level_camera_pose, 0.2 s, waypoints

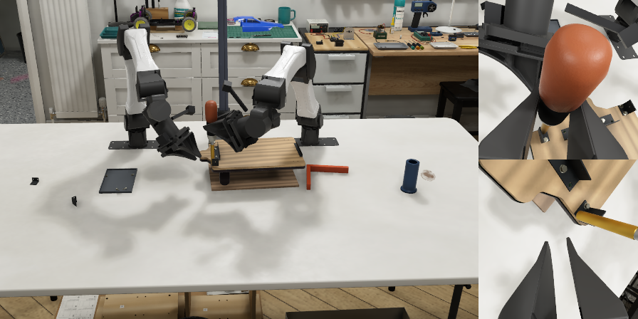R -123 728 1498, 56 80 -20, 74 -60 -30, 17. L -82 626 1488, -84 46 29, 32 -3 95, 29. Camera 835, 0 44 90, 100 0 0
R469682624556580480574440470017 L479657622416546529532497595029

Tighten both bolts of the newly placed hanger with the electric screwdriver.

L480656622416546529532498595019
